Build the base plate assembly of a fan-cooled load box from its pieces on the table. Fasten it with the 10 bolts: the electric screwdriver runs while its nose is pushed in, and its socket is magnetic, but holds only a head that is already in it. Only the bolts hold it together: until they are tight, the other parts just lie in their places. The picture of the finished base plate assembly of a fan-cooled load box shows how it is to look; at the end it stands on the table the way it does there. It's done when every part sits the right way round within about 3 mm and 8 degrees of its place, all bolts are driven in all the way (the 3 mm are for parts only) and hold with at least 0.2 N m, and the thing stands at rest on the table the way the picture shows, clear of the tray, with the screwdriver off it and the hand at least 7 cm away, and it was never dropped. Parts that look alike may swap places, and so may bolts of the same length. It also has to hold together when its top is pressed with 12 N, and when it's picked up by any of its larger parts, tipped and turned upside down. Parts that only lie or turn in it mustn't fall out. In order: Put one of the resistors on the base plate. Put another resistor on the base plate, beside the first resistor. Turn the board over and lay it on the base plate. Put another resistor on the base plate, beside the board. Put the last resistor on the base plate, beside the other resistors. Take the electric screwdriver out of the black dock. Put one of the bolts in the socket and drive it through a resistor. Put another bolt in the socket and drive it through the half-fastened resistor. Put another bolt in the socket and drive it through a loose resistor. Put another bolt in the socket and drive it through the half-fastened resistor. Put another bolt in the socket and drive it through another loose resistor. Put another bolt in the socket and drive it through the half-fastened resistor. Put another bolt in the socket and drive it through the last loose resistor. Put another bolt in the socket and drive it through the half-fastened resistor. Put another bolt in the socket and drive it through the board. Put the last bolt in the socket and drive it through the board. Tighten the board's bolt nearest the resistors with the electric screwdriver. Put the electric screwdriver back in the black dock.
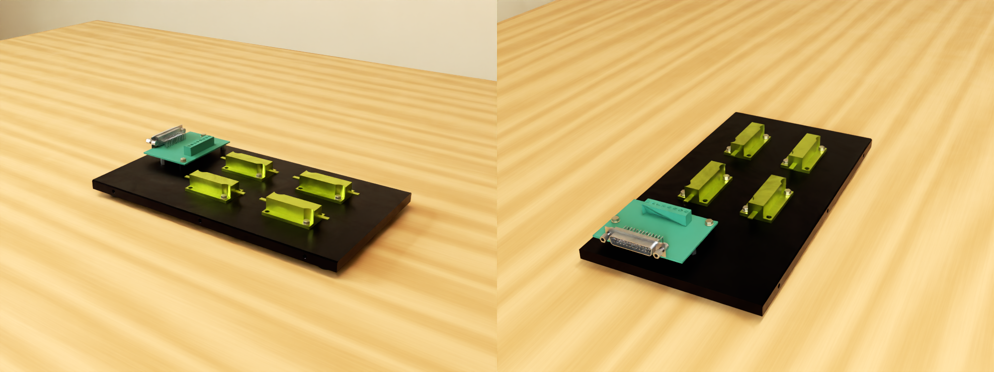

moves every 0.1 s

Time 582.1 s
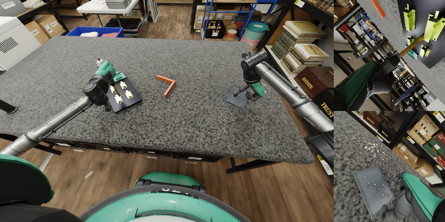C556 R598613348483598502598517490040t515509616i515584617m507544574r490540566l479539559e602562267 L420580367424508565435487425000t534436603i520461566m505462566r491466562l478468560e389570252

hold
hold
hold
hold
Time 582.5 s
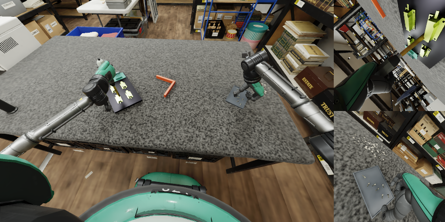C556 R598613348483598502598517490040t515509616i515584617m507544574r490540566l479539559e602562267 L420580367424508565435487425000t534436603i520461566m505462566r491466562l478468560e389570252

hold
Li501492492
hold
Lr499493491
hold
hold
hold
Li502492491
Ll500492489
hold
hold
hold
Li501492492
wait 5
Lr499493492
Li500492492l500493490
hold
hold
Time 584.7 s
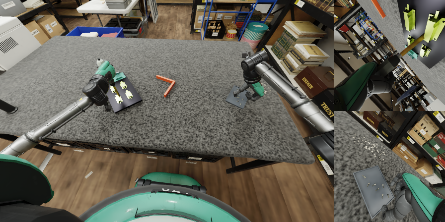C556 R598613348483598502598517490040t515509616i515584617m507544574r490540566l479539559e602562267 L420580367424508565435487425000t534436603i520461566m505462566r490466562l478468560e389570252

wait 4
Lr500493492
Li501492492
hold
Ll500493489
R500501501 Lm500493492
R500503504 Li502492491
R500506507
R499510508
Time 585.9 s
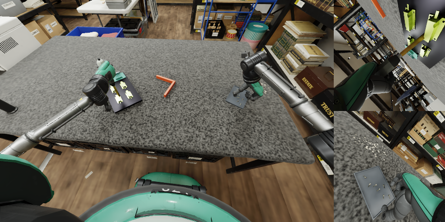C556 R598614350483598502598517490040t515509616i515584617m507544574r490540566l479539559e601563268 L420580367424508565435487425000t534436603i521461566m505462566r491466562l478468560e389570252

R499513507
R499511505
R500508503
R499504502
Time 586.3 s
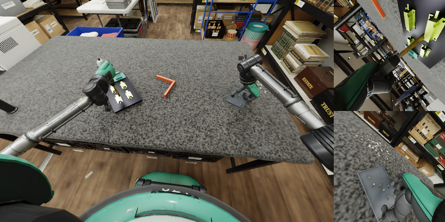C556 R598618352483598502598517490040t515509616i515584617m507544574r490540566l479539559e599563270 L420580367424508565435487425000t535436603i521461566m505462566r491466562l478468560e389570252

R497503502 Li501492492
R495501505
R495500506t500500499i501500499
R497497505
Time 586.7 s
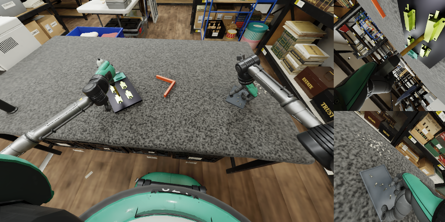C556 R596619353483598502598517490039t515510615i515584617m507544574r490540566l479539559e597564271 L420580367424508565435487425000t535436603i521461566m505462566r491466562l478468560e389570252

R499495502499499499500t500503494i501497494
R501493499499499498500t500505500i500495500r500500499 Li500492491
R501493497500499497500t501512498i501488498m500500497r500500497l500500498 Lr499493491
R503494496500498495500t501520496i502481495l500500497e506496497
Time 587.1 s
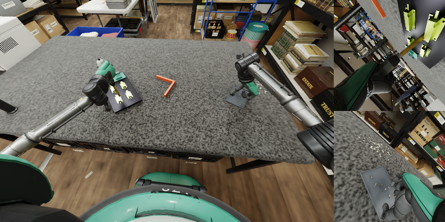C556 R597616353485599502598515491031t515515613i516578615m507544574r490540565l479539559e598563271 L420580367424508565435487425000t534436603i520461566m505462566r491466562l478468560e389570252

R503496495500498493500t501519494i502482492m500500497r500500497l501500497
R504497495500497492500t502518493i503484492m500500497r500500497l501501497
R504500494502497492500t502513490i502489491m500500497r500500497
R507501492507497493500t503513490i503489491m500500497r500500497l500500498
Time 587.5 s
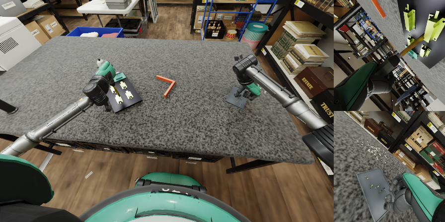C556 R599615351495600502600505494000t517538605i519557605m507544569r490540561l479540555e600563269 L420580367424508565435487425000t534436603i520461566m505462566r490466562l478468560e389570252

R508503490513496495500t502510493i502492495m500500497r500500497l500500498 Lm500493493
R509505488516496497500t501509497i501492499m500500497l500500498 Li501492492
R508505489517496498500t501509497m500500497r500501497l500501498
R506503491514497499500t499492504i498506506m499500500r500501500l500501500
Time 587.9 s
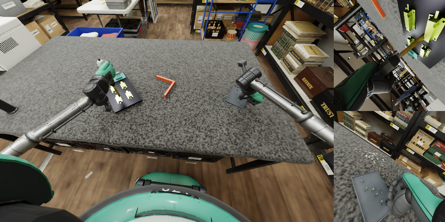C556 R602617347500598522600500500000t518542603i519554604m507544566r490540558l479540553e608564258 L420580367424508565435487425000t534436603i520461566m505462566r490466562l478468560e389570252

R504501495510498500500i499506504m500500505r500500505l500499505
R501500498l500499505 L500506500
R500501500t500496502 Li502492491
R500501500500500500500m500500502r500500502l500500502
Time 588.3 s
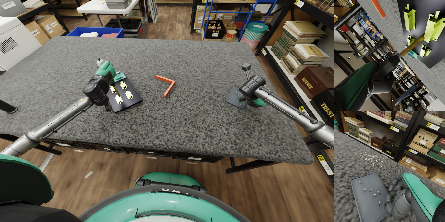C556 R603617346500595531600500502002t518535606i518559608m507544570r490540563l479539557e612564253 L420580367424508565435487425000t534436603i520461566m505462566r490466562l478468560e389570252

Rm499500504r500500502l500500502
hold
Rr500500502
Rm500500501 Lr500493492
R499500501
